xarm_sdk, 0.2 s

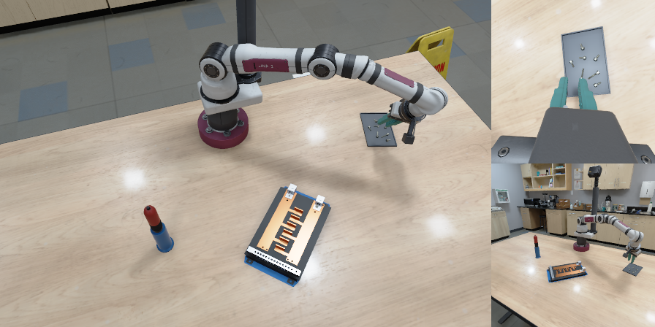R 207 470 96, -50 2 -86, 45 86 -24, 15. Camera 839 -153 972, -57 15 -81, 29 96 -2
arm.set_servo_cartesian([207.4, 470.2, 96.3, -164.4, -26.4, 145.6])
arm.set_gripper_position(162)

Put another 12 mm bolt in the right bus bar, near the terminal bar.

arm.set_servo_cartesian([172.2, 493.2, 87.5, -173.9, -28.0, 167.0])
